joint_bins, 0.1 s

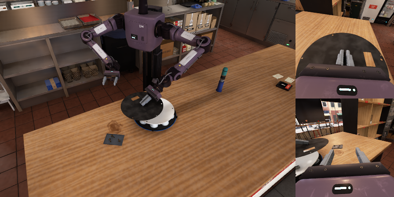R joints 76 31 -132 108 63 -43 -121, 543 6 171, 90 43 -10, 43 -90 0, 70. L joints 73 81 -101 106 -1 -3 -100, 591 311 151, 80 -37 -47, -42 -91 1, 7. Torso joints 699. Base. Camera 1348 779 928, -67 -38 -64, -49 87 0

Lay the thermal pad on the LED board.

128 128 128 128 127 128 129 162 128 127 128 128 128 128 128 0 128 113 136 128
